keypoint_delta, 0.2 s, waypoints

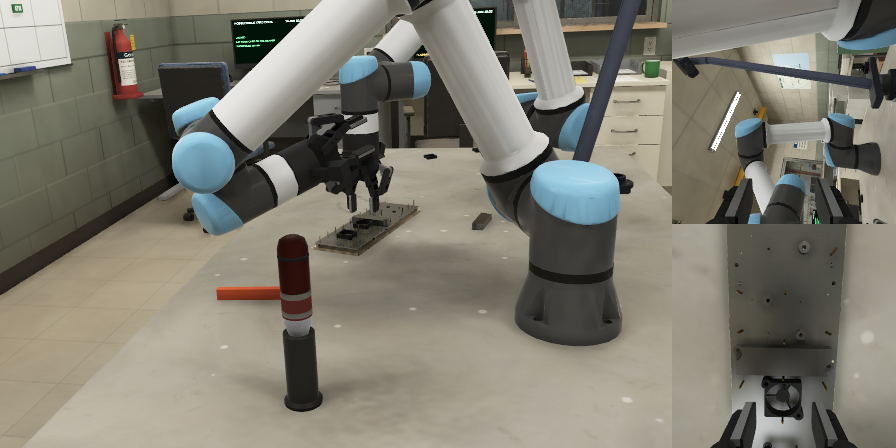R 38 392 1352, 0 100 0, 88 0 -47, 41. L 26 209 1105, 80 -26 54, 22 97 15, 46. Camera 463, -2 31 95, 100 5 0

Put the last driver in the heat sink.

R512479500500500501500500501 L500500500
